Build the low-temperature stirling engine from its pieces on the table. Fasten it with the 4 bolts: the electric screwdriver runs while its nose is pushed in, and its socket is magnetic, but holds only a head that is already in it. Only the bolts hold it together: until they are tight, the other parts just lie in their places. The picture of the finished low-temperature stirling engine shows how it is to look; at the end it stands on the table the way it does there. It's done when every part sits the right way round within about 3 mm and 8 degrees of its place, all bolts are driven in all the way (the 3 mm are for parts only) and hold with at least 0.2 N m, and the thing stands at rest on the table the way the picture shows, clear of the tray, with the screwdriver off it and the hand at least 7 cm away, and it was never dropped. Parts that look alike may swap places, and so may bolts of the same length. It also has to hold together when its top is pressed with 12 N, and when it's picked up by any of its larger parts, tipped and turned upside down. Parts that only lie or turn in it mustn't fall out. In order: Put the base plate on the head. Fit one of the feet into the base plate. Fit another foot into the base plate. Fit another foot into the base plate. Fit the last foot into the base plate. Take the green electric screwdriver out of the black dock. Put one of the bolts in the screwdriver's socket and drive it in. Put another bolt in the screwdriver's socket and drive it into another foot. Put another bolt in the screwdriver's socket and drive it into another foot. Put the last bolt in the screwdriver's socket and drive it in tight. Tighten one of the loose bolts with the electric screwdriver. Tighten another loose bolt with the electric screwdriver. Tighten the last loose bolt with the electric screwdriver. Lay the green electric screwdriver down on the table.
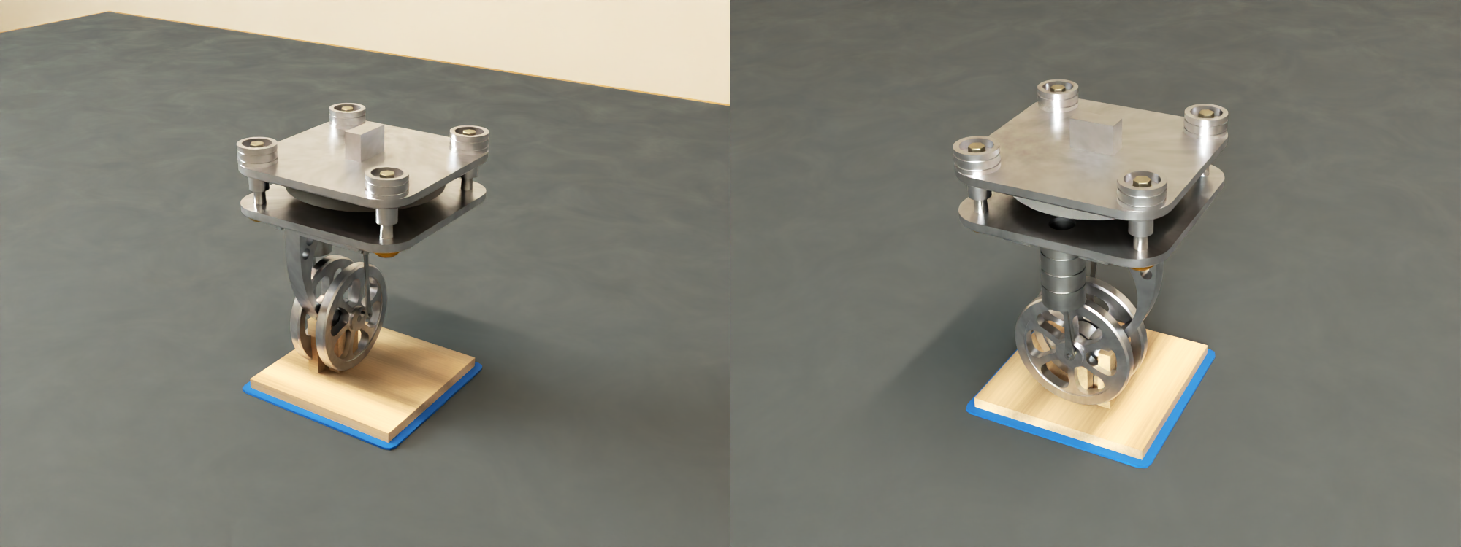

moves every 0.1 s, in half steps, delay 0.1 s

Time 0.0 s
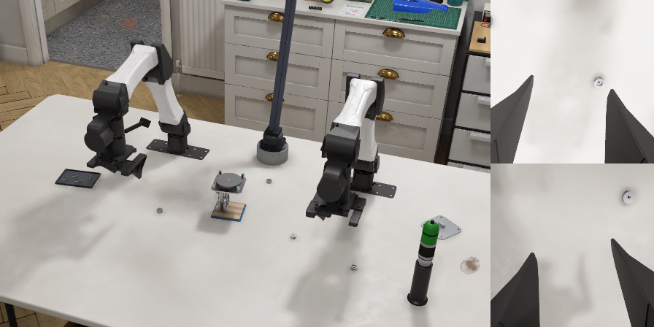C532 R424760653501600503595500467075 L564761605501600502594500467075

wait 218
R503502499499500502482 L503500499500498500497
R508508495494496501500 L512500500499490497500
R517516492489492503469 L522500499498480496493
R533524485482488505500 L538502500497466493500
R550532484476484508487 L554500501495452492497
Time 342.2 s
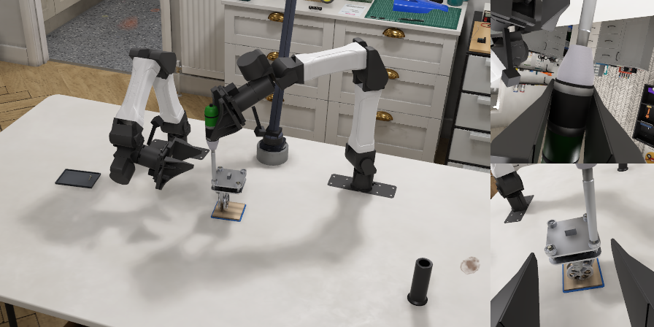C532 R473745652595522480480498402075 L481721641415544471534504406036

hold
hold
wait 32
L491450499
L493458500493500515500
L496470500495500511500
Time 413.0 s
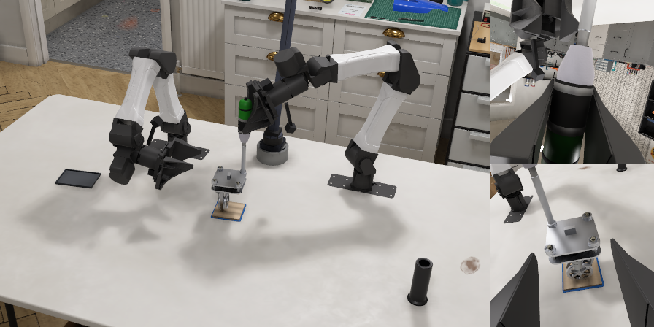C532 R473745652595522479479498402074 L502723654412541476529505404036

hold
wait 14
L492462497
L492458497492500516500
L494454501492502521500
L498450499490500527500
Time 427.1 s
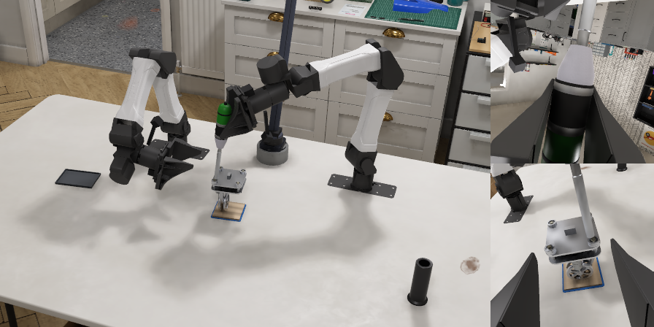C532 R473746652595522479479498402074 L487721643410531470533505406036

L490440496492500521500
L494444494
L493450496492500516500
L492456497493500515500
L494462494494500513500
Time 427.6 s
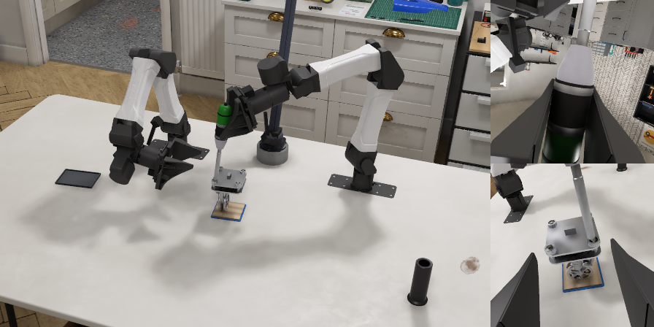C532 R473746652595522479479498402074 L487721643410530470533504406036

L494464494495500511500
L494466499
L492468497
L492468495
hold
L492466495
L489466495
hold
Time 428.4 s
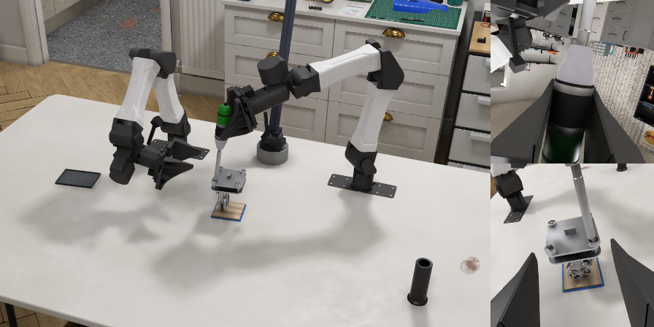C532 R473746652595522479479498402074 L487721643410530470533504406036

L489464495
L489464495
L487464494
L486462496495498511500
L483462497497500508500
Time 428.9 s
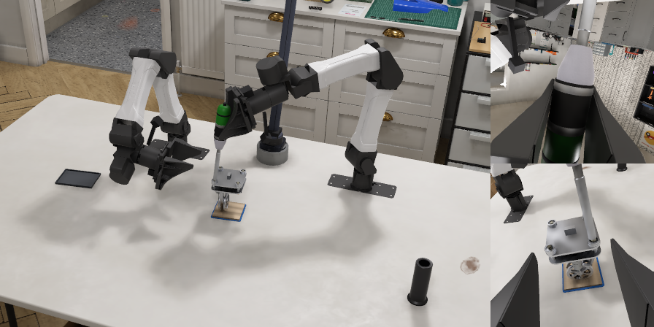C532 R473746652595522479479498402074 L486721642410530470533504406036

L481462493500500504500
L477464495499500502500
L476464497500500500500
L478464493501500503500
L481464493500500504500
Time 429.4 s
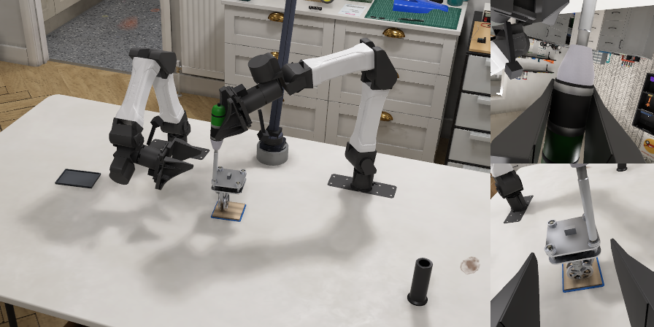C532 R473746652595522479479498402074 L484721642412537470534504406036

L485464498
L487464499496502510500
hold
hold
hold
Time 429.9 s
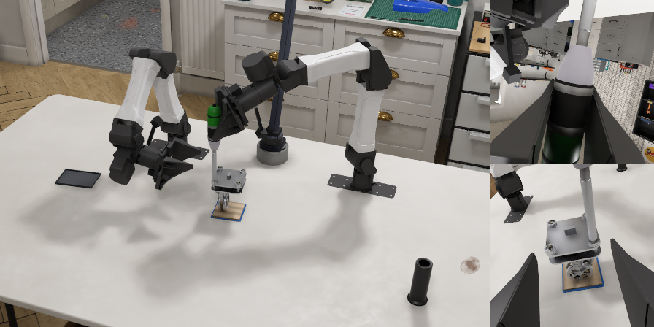C532 R473746652595522479479498402074 L482721641414541471534504406036

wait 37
L491468499
L493474500497500508500
L498488499500500504500
L503508502504500498500
L509532508506502490500
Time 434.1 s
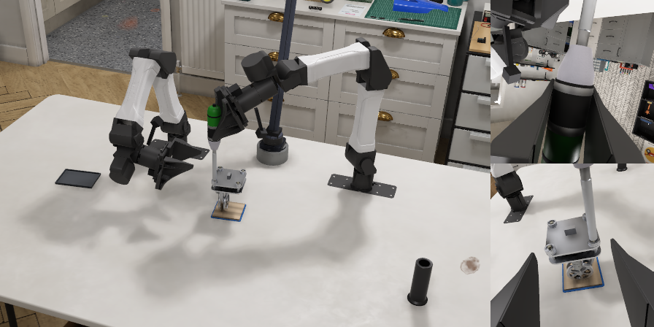C532 R473746652595522479479498402074 L482722641414542471534505406036

L519560512510502480500
L530586516514502471500
L541610521519500462500
L552628526521500454500
L561640527525500449500
L566646527527500446500
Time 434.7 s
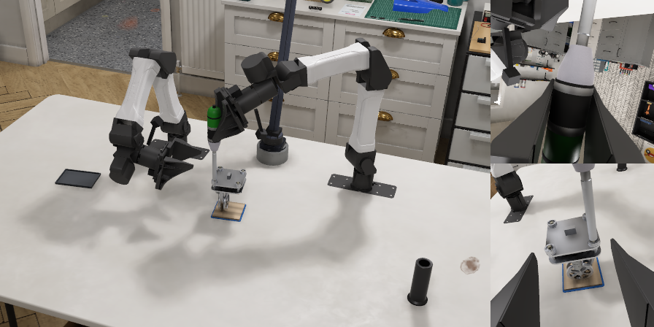C532 R473746652595522479479498402074 L482723641414543471533504406036

L567646532526500443500
L567648532
L568648531526500443500
hold
hold
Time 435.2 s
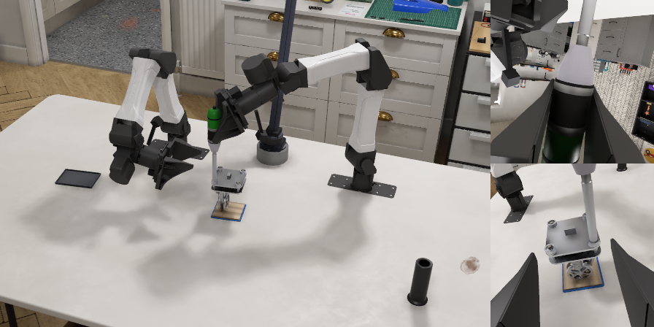C532 R473746652595522479479498402074 L483724641414543472533504406036

hold
L568648531
hold
hold
hold
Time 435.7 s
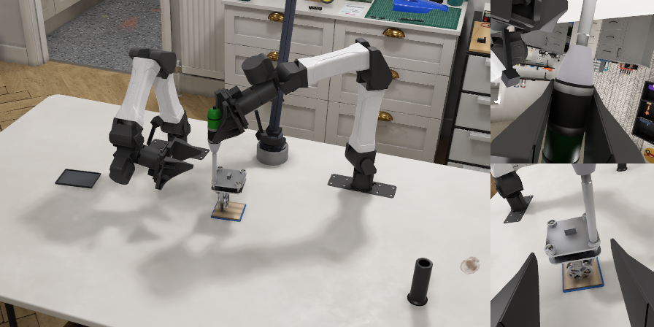C532 R473746652595522479479498402074 L483724641414543471534504406036

hold
hold
hold
L565650531
hold
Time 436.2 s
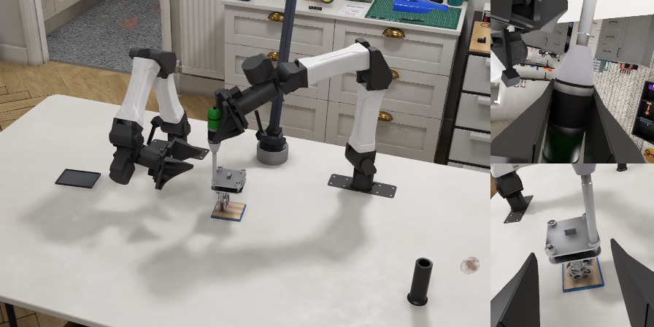C532 R473746652595522479479498402074 L483724641414543472533504406036

hold
hold
hold
hold
L568650531
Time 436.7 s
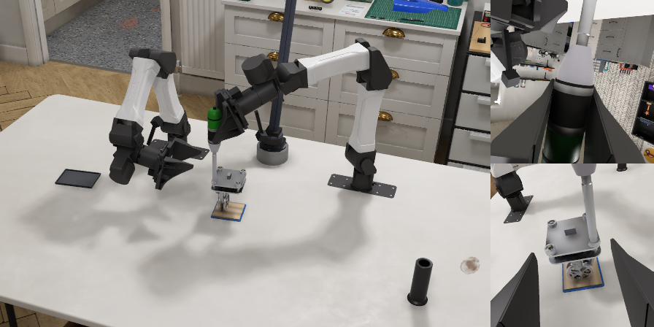C532 R473746652595522479479498402074 L483724641414543472533504406036

hold
hold
hold
hold
hold
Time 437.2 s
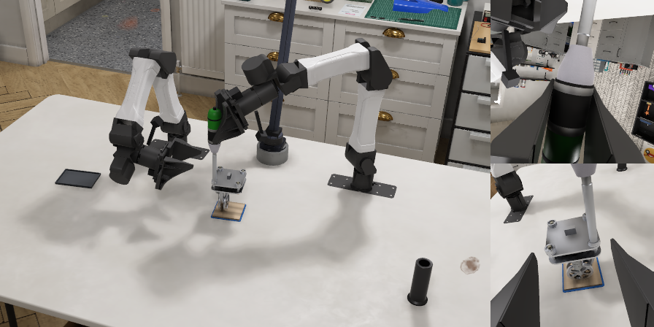C532 R473746652595522479479498402074 L483724641414543472533504406036

hold
hold
L567650532
hold
hold
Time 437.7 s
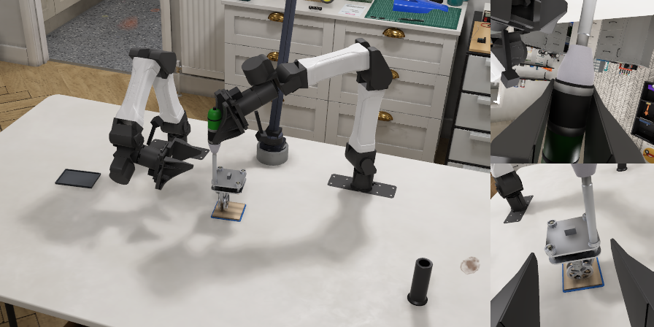C532 R473746652595522479479498402074 L483725641414543471534505406036

hold
hold
hold
hold
L564644533523504444500
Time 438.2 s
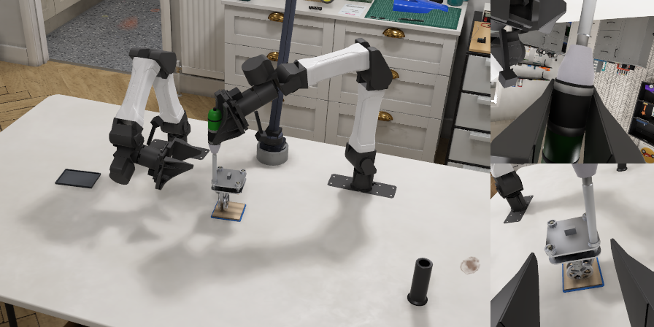C532 R473746652595522479479498402074 L483725641415543471535505406036

L559634530523504448500
L551616525519504455500
L537592523515506465500
L525560513509504478500
L511528509505504489500
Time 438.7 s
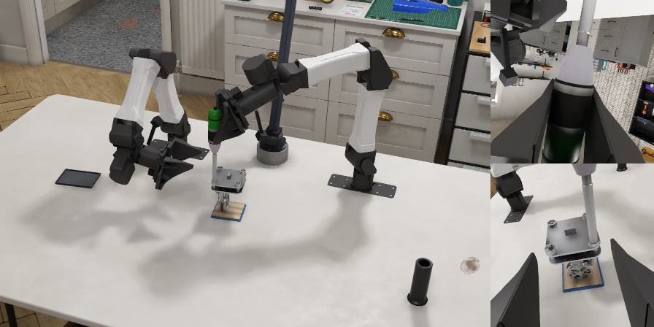C532 R473746652595522479479498402074 L483724641414542470535505406036

L501500506499502497500
L495480504497502505500
L494466499495502511500
L491460499494502513500
L490458501
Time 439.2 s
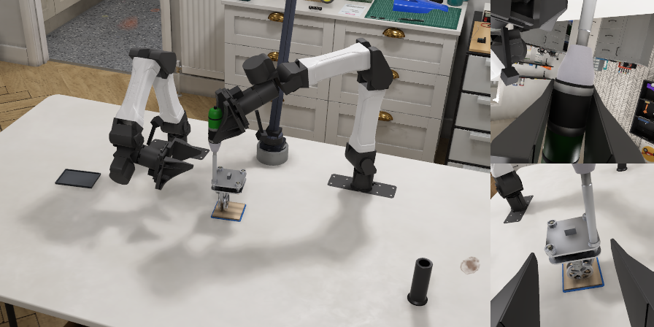C532 R473746652595522479479498402074 L483723641414540470535506406036

hold
hold
hold
hold
hold
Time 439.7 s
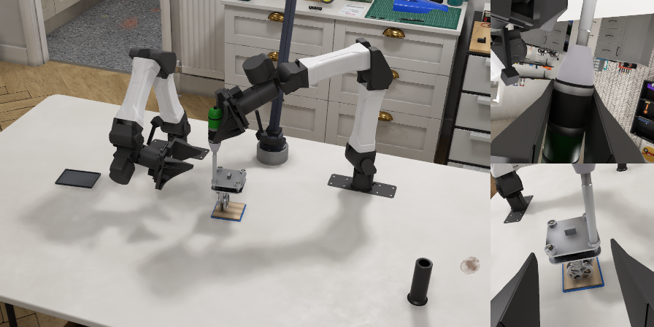C532 R473746652595522479479498402074 L483723641413541471534505406036

hold
hold
hold
hold
hold
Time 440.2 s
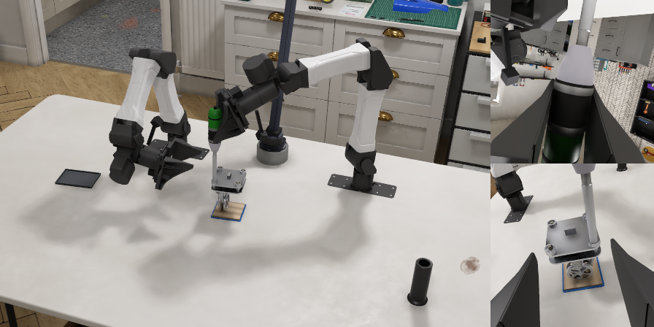C532 R473746652595522479479498402074 L483723641413541471534505406036

hold
hold
hold
hold
hold
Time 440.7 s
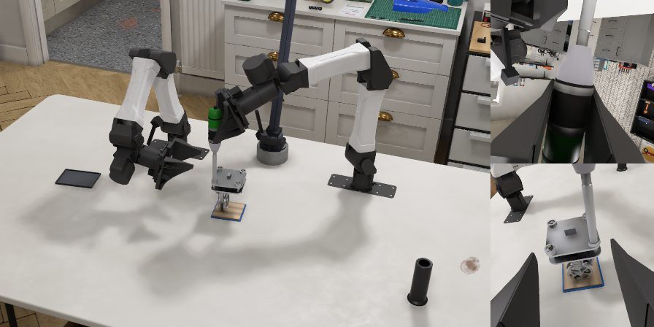C532 R473746652595522479479498402074 L483723641413541471534505406036

hold
hold
L491456499493502515500
L491452499491502518500
L494448499491502522500
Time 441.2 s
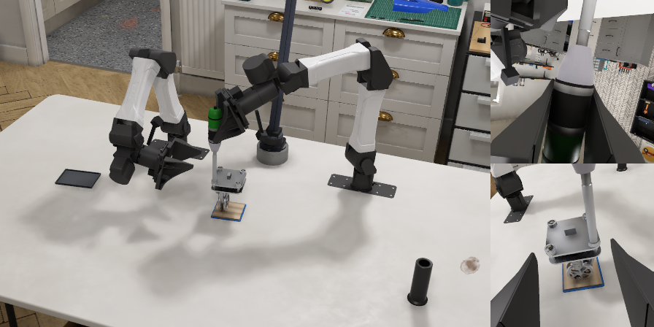C532 R473746652595522479479498402074 L483723641413541471534505406036

L498444499487502528500
L502442504485502535500
L507440507482502540500
L512440507481502542500
L516442505481502545500
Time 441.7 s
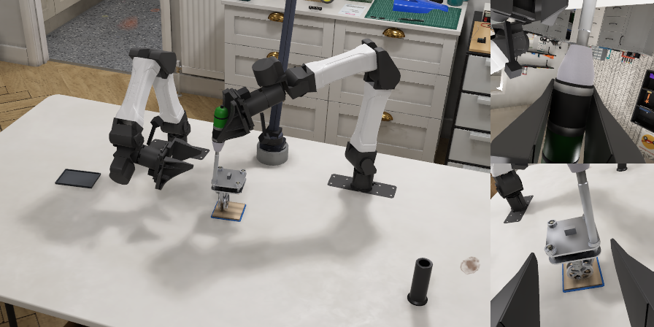C532 R473746652595522479479498402074 L486722642410531469534505406036

L518442509480502547500
L518442509480502547500
L520444510481500545500
L520442510481500545500
L521440508480500544500
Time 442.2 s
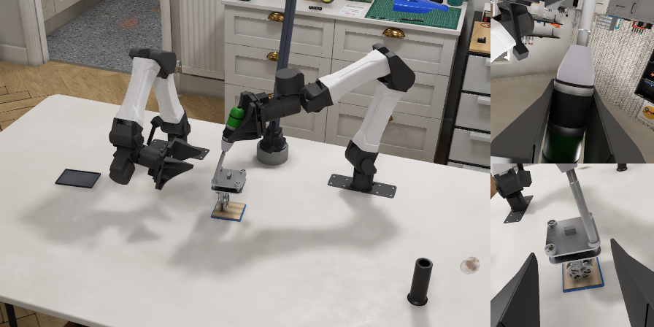C532 R473746652595522479479498402074 L492723645406510467533505406036

L519434507481500542500
L516426505482500540500
L512416507483502539500
L510408504483502534500
L507402504483502534500
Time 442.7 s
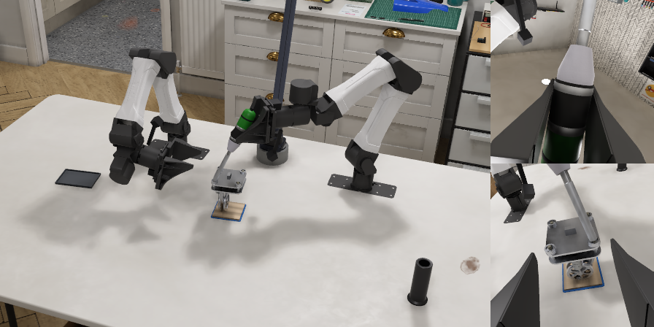C532 R473746652595522479479498402074 L497724646406495467533504406036

L505404503
L505412503
L506418501
L507420500
hold
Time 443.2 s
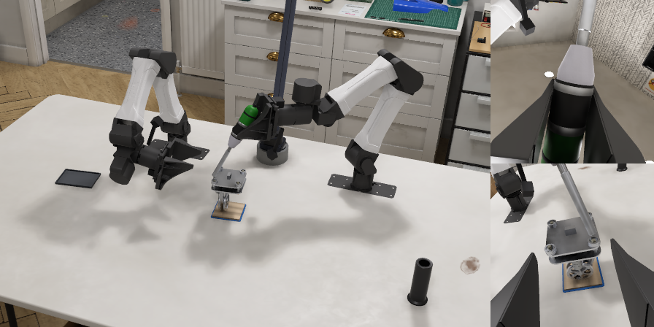C532 R473746652595522479479498402074 L498722647406490468532503405036

L505424503
hold
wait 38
L504424498489498521500
L504422493492498516500
L504416486495496508500
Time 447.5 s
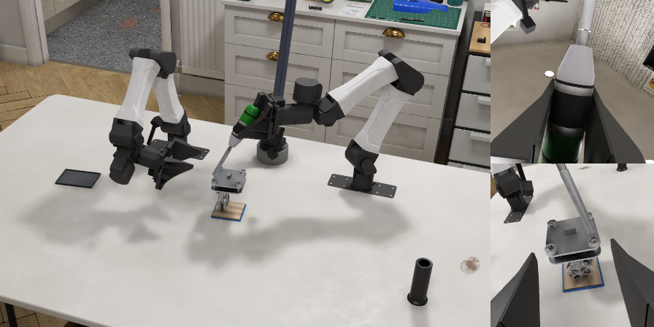C532 R473746652595522479479498402074 L498721647406491468532503405036

L504410482498494503500
L507404474500492496500
L510404473503492492500
L510410473501492494500
L506420475499494497500
